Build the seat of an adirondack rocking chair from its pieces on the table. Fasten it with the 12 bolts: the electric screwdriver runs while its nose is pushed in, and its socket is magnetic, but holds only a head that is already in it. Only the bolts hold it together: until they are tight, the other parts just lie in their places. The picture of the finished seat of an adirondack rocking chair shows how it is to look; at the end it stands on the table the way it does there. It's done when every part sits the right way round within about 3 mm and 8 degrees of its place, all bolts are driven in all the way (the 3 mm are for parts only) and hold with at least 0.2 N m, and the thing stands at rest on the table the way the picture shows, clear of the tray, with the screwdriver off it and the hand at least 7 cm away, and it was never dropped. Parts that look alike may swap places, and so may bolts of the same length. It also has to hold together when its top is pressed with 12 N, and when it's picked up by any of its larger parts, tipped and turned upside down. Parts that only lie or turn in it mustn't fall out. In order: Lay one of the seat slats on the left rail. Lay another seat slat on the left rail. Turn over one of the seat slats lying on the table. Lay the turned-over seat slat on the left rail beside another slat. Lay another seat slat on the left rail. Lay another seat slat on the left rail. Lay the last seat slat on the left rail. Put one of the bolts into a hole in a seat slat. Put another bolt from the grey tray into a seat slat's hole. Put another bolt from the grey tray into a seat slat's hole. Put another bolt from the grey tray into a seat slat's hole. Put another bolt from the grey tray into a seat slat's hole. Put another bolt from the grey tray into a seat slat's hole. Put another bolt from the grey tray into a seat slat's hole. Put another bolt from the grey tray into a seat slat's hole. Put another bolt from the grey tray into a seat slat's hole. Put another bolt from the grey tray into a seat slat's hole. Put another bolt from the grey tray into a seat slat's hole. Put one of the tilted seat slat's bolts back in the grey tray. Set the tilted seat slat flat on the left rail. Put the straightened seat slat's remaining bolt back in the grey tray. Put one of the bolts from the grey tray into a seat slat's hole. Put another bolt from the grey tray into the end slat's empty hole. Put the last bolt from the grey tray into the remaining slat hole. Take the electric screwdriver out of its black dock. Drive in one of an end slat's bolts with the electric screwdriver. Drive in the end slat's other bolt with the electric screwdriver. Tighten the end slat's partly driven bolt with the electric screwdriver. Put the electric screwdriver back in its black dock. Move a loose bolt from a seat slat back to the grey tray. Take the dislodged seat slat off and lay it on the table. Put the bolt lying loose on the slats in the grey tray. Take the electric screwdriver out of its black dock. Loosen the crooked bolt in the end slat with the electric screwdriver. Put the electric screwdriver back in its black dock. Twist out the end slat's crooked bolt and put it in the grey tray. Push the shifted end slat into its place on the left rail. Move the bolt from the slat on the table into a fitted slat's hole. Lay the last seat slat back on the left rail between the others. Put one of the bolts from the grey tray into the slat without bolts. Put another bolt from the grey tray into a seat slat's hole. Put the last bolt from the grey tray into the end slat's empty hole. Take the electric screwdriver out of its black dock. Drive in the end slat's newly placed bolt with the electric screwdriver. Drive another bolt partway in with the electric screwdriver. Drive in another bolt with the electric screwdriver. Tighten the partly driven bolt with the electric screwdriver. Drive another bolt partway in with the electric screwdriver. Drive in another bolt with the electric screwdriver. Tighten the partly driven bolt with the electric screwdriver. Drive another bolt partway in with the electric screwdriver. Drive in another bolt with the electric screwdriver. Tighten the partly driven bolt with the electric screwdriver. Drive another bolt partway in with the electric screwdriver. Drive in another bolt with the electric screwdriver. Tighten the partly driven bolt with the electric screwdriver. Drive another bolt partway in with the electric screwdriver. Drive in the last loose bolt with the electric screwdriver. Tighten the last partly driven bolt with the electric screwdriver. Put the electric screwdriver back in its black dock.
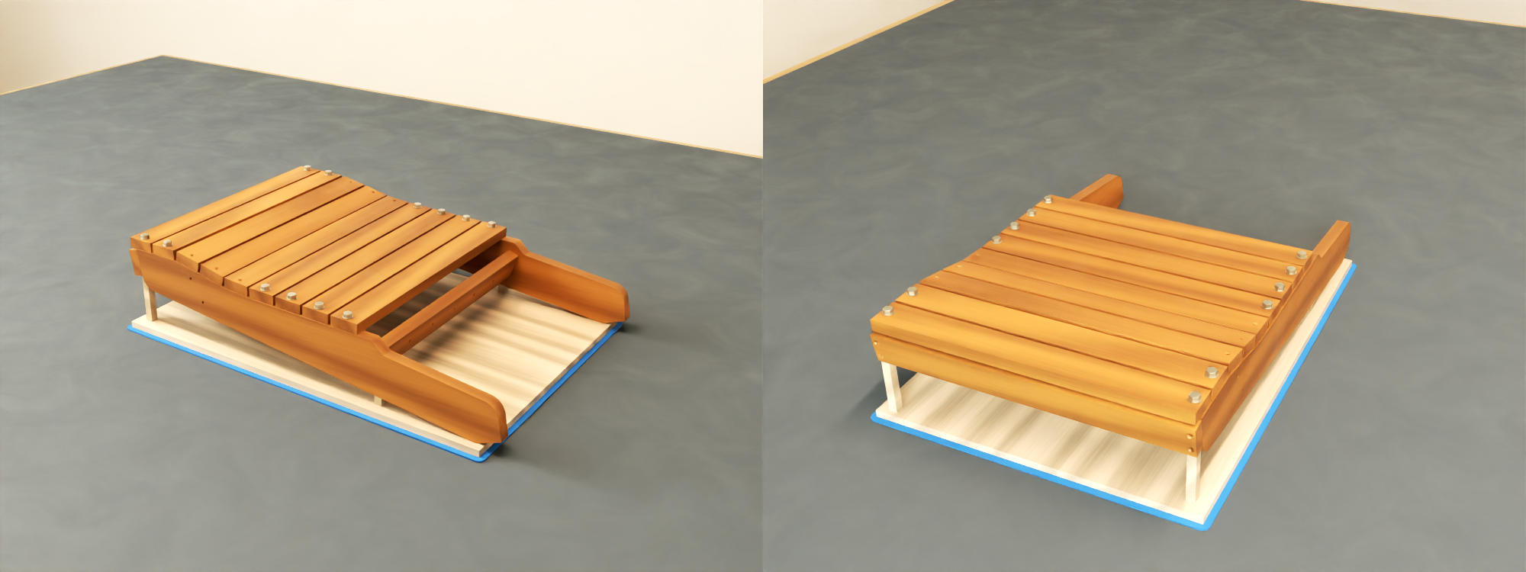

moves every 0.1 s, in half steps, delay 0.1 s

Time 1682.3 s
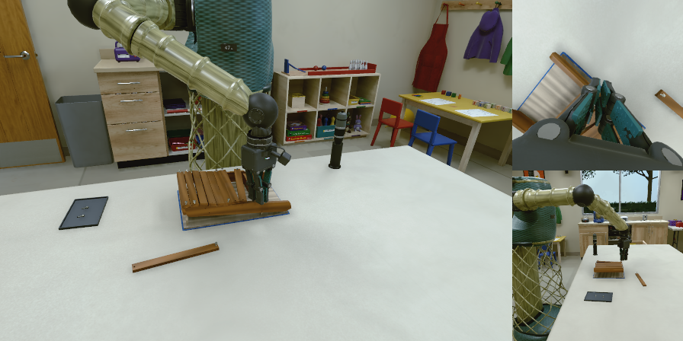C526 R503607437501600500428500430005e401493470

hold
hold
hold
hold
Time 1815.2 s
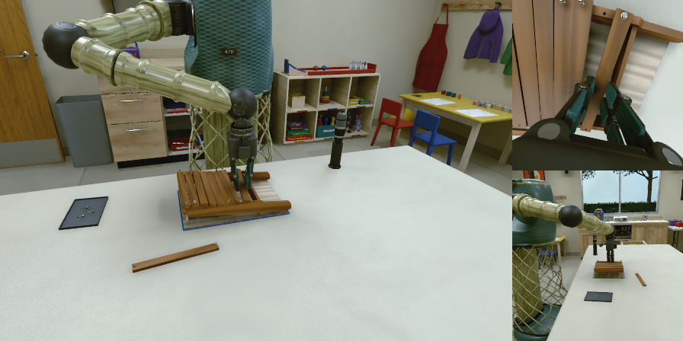C526 R491610460501600498598500519020e376519476

hold
hold
hold
hold
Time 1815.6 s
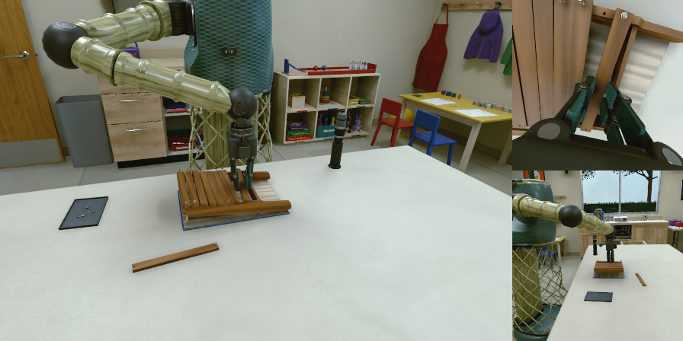C526 R491610460501600498598500519020e376519476

hold
hold
hold
hold
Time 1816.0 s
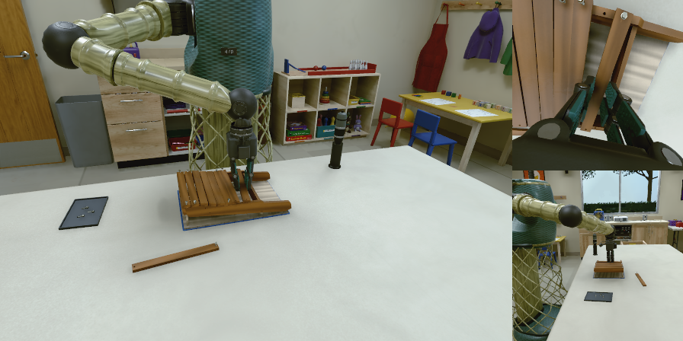C526 R491610460501600498598499519021e376519476

hold
hold
hold
hold
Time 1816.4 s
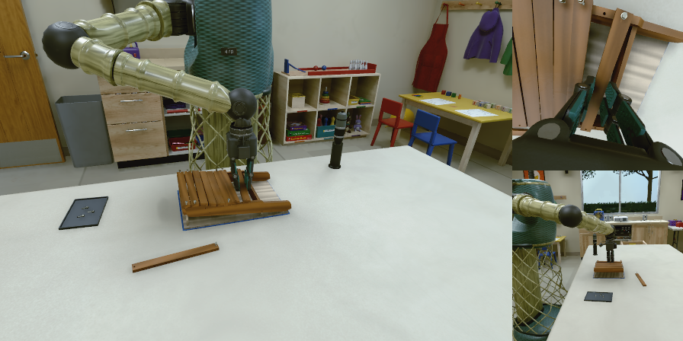C526 R491610460501600498598499519020e375519477

hold
hold
hold
hold
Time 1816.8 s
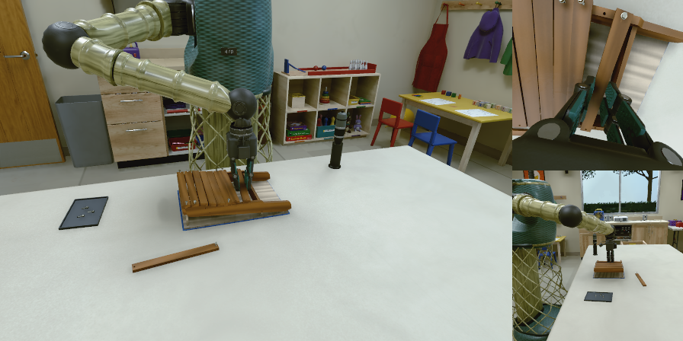C526 R491610460501600498598499519020e376519477

hold
hold
R500498502500498502500
R502498502
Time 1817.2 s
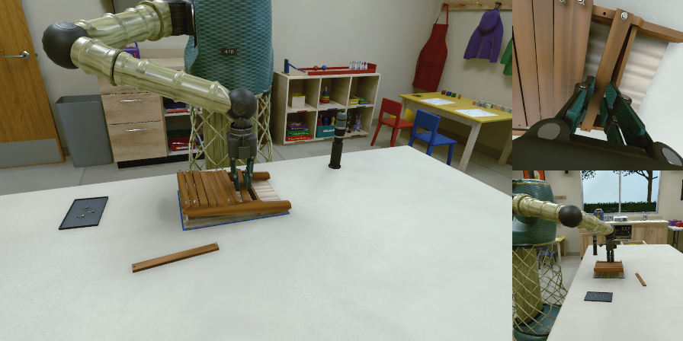C526 R491610460501600498598499519020e375519477

R502498502500496500500
R504498504
R504498504500494500500
R506498504
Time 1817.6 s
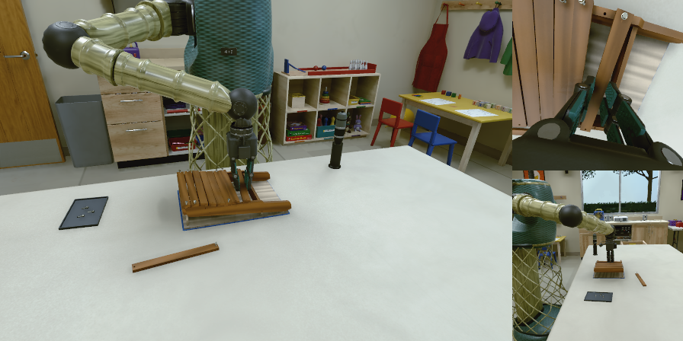C526 R491610460501600498598500519020e376518476

R506498504500492500500
hold
hold
hold
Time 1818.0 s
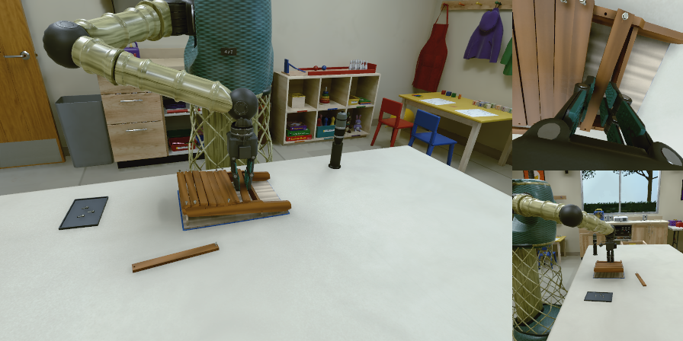C526 R491610460500600497598501520020e376518476

hold
hold
hold
hold
hold
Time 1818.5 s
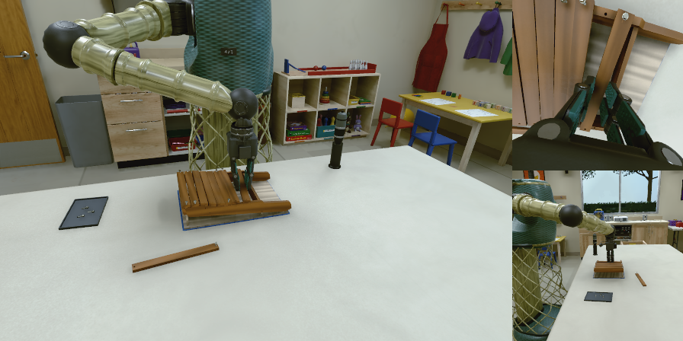C526 R491610460500600497598501520020e377518476

hold
hold
hold
hold
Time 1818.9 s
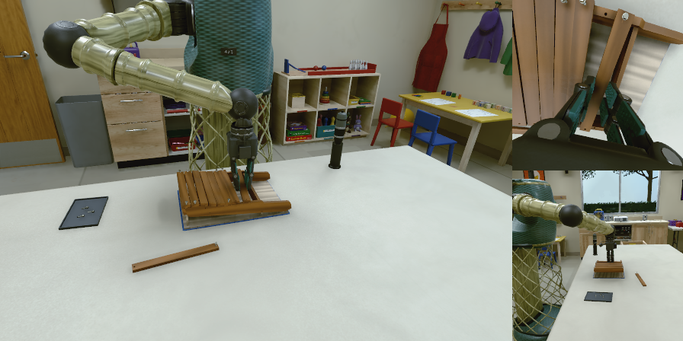C526 R491610460500600497598501520020e377518476

hold
hold
hold
hold
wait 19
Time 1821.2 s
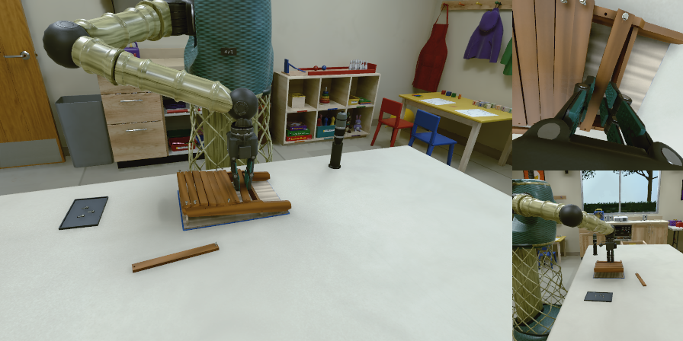C526 R491610460500600497598501520020e377518476

hold
hold
hold
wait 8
R506498504502496498500
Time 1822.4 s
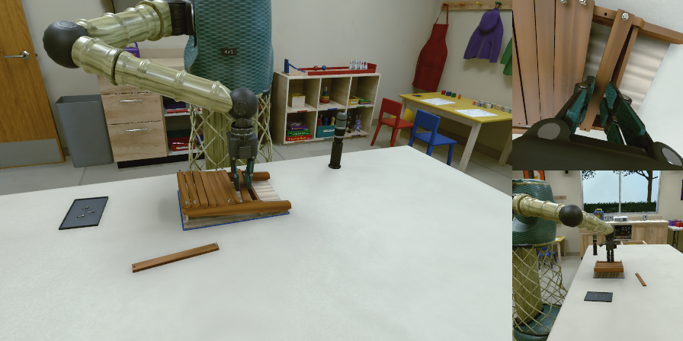C526 R491610460500600497598501520020e377518476

R504498502502498500500
R502500502502500500500
R500500500504500500500
R500500500504502498500
R498498500502504500500
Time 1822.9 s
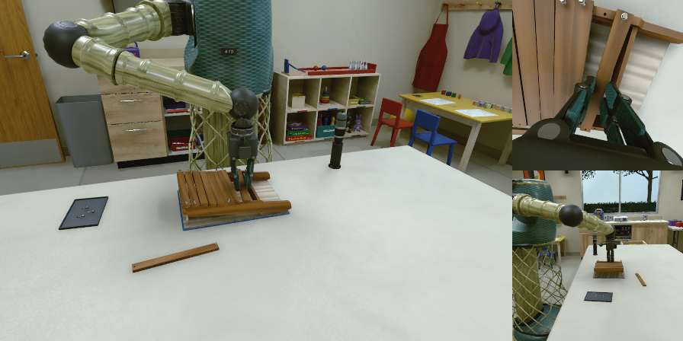C526 R491610460500600498598501519020e377518476

R498498500502504500500
R496498500
R496498500500506500500e494508502
hold
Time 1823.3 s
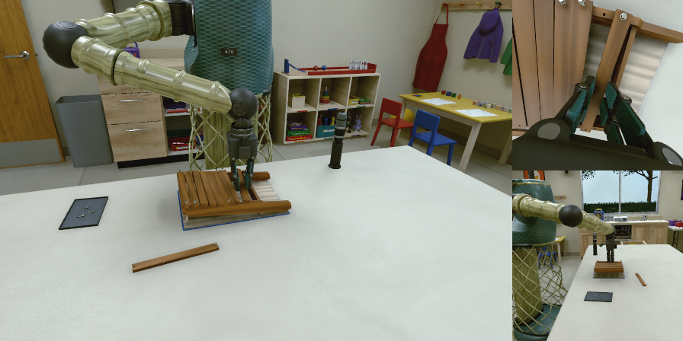C526 R491610460500600499598500519020e376518476

hold
hold
hold
hold
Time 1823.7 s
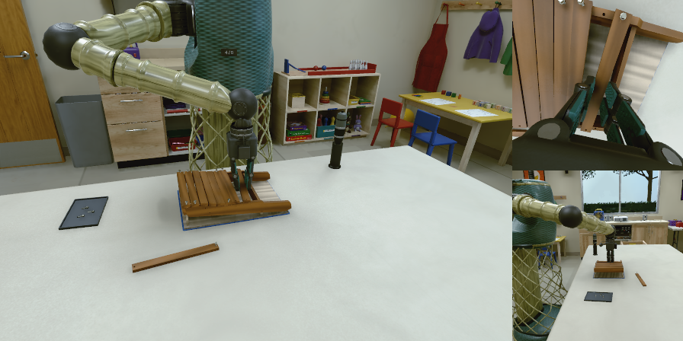C526 R491610460501600499598500518020e376519476

hold
hold
hold
hold
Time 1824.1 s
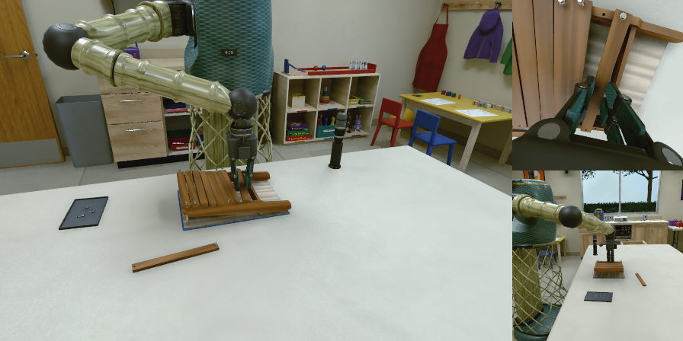C526 R491610460501600499598500518020e376519476

hold
hold
hold
hold
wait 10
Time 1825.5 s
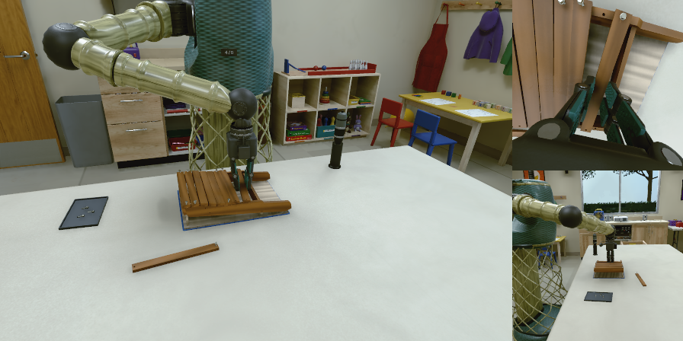C526 R491610460501600499598500518020e376519477

hold
hold
hold
hold
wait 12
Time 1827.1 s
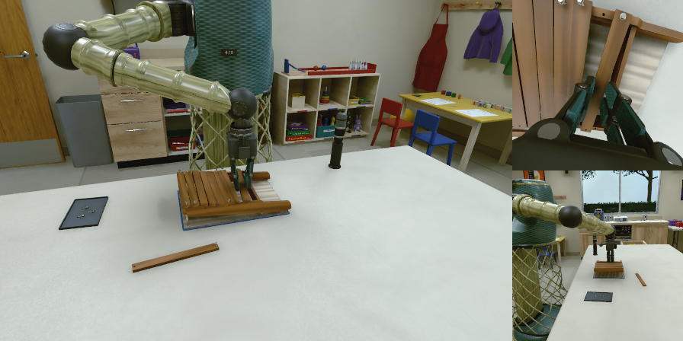C526 R491610460501600499598500518020e376519477

hold
hold
hold
hold
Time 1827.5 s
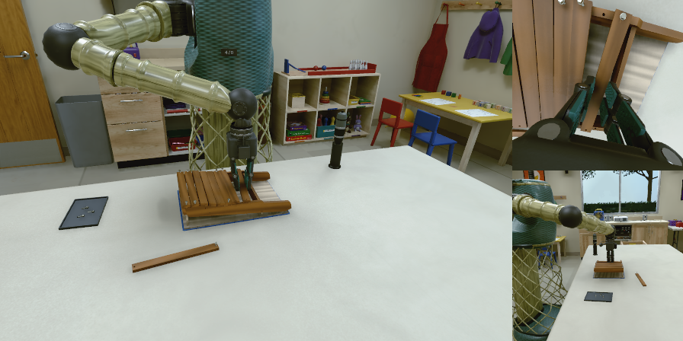C526 R491610460501600499598500518020e376519477

hold
hold
hold
hold
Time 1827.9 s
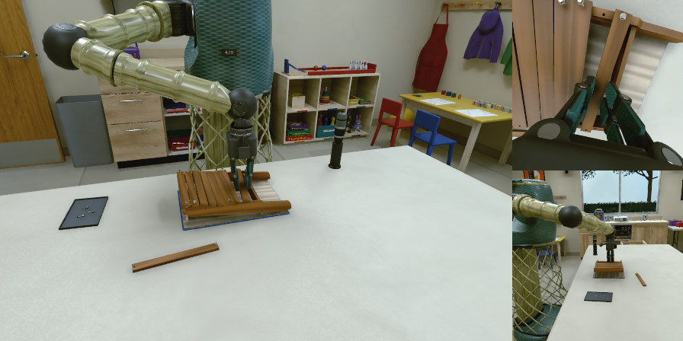C526 R491610460501600499598499518020e375519477

R496500500502502502500
R498500500502500502500
R500500500502498502500
R502500500
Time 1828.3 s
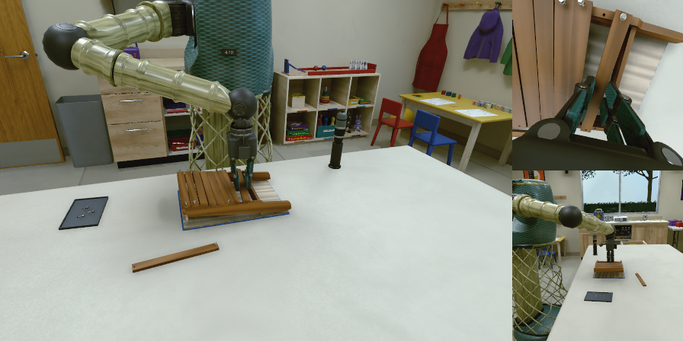C526 R491610460501600499598500518020e376519476

R504500500502498502500
R504500502
hold
hold
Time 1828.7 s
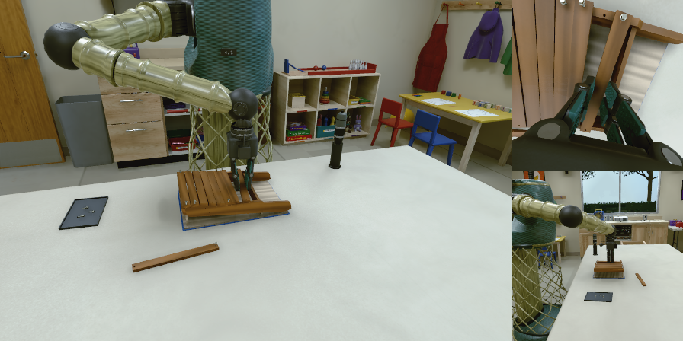C526 R491610460500600500598500519021e376519476

hold
hold
hold
hold
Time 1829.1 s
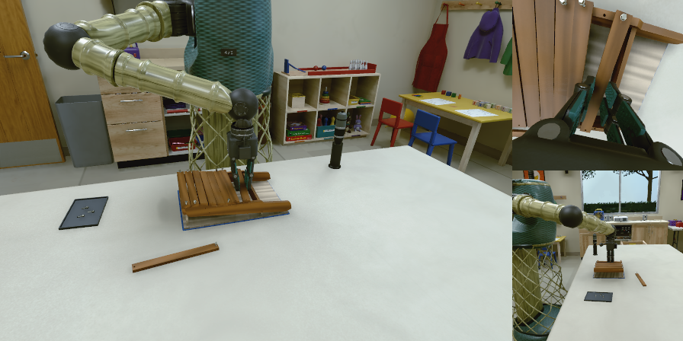C526 R491610460500600500598500519020e377519476

R504500502500500500514
R506500502500500500507
hold
hold
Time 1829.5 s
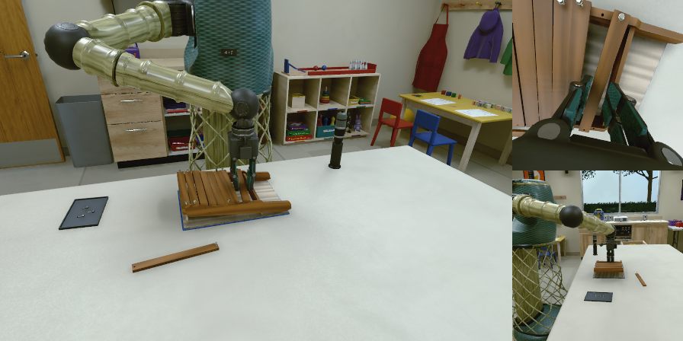C526 R492610460499600500598501519027e377519476

hold
hold
R500498500
R500496500
R500492500
